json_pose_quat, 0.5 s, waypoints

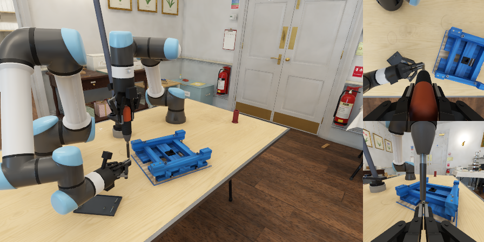R 429 -255 108, -26 96 -8, 97 26 0, 2. L 423 -237 309, 0 0 -100, 0 100 0, 36. Camera 1106 -685 624, -62 69 -38, 73 68 4
{"right": {"position": [0.429, -0.255, 0.108], "rotation": [0.537, -0.446, -0.584, -0.414], "gripper": 0.002}, "left": {"position": [0.423, -0.237, 0.309], "rotation": [0.002, -0.001, 1.000, 0.002], "gripper": 0.036}}

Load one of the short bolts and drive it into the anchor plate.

{"right": {"gripper": 0.001}, "left": {"position": [0.425, -0.234, 0.303], "gripper": 0.001}}
